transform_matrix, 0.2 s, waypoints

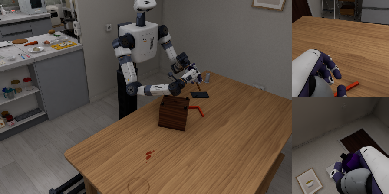R 558 3 414, -39 90 19, 81 23 54, 0, tips 35 65 102, 20 37 68, 5 36 68, -9 32 64, -21 30 62. L 552 74 237, 33 -38 -86, -76 -65 0, 4, tips 17 -33 106, 18 -61 108, 6 -44 74, -10 -40 66, -21 -39 59. Base. Camera 1312 -1293 1065, -57 62 -53, 73 69 2
right matrix: -0.442 0.808 -0.389 0.558 -0.367 0.233 0.901 0.003 0.819 0.541 0.194 0.414; gripper: 0.000; thumb: 0.035 0.065 0.102; index: 0.020 0.037 0.068; middle: 0.005 0.036 0.068; ring: -0.009 0.032 0.064; little: -0.021 0.030 0.062
left matrix: 0.559 -0.763 0.326 0.552 -0.660 -0.647 -0.382 0.074 0.502 -0.002 -0.865 0.237; gripper: 0.004; thumb: 0.017 -0.033 0.106; index: 0.018 -0.061 0.108; middle: 0.006 -0.044 0.074; ring: -0.010 -0.040 0.066; little: -0.021 -0.039 0.059
base: 0.000 0.000 0.000

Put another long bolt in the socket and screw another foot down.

right matrix: -0.445 0.806 -0.389 0.558 -0.365 0.234 0.901 0.001 0.818 0.544 0.190 0.414; thumb: 0.033 0.069 0.099; index: 0.021 0.047 0.057; middle: 0.005 0.045 0.057; ring: -0.011 0.044 0.052; little: -0.022 0.039 0.047
left matrix: 0.559 -0.763 0.326 0.552 -0.661 -0.647 -0.380 0.073 0.501 -0.003 -0.866 0.237; gripper: 0.005; middle: 0.006 -0.043 0.074; ring: -0.010 -0.040 0.065; little: -0.021 -0.040 0.059
base: 0.000 0.036 0.000
